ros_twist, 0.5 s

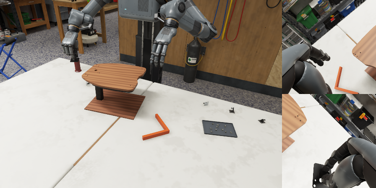R 531 -183 974, 0 -1 -100, 98 19 -1, 0, tips 16 37 123, 24 56 125, 6 44 66, -13 42 58. L 512 325 1066, 0 0 -100, -100 0 0, 96, tips 17 13 122, 29 -106 123, 6 -107 125, -18 -107 121. Base. Camera 1301 622 1406, -76 -37 -54, -45 89 2

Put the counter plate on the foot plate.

right_twist: {linear: {x: 0.031, y: 0.119, z: 0.067}, angular: {x: 0.00, y: 0.00, z: 0.70}}
right_gripper: {position: 0.000}
right_thumb: {thumb_x: 0.000, thumb_y: 0.000, thumb_z: 0.000}
right_index: {index_x: 0.000, index_y: 0.000, index_z: 0.000}
right_middle: {middle_x: 0.000, middle_y: 0.000, middle_z: 0.000}
right_ring: {ring_x: 0.000, ring_y: 0.000, ring_z: 0.000}
left_twist: {linear: {x: 0.000, y: 0.000, z: 0.000}, angular: {x: 0.00, y: 0.00, z: 0.00}}
left_gripper: {position: 0.096}
left_thumb: {thumb_x: 0.000, thumb_y: 0.000, thumb_z: 0.000}
left_index: {index_x: 0.000, index_y: 0.000, index_z: 0.000}
left_middle: {middle_x: 0.000, middle_y: 0.000, middle_z: 0.000}
left_ring: {ring_x: 0.000, ring_y: 0.000, ring_z: 0.000}
cmd_vel: {linear: {x: 0.000, y: 0.000}, angular: {z: 0.000}}
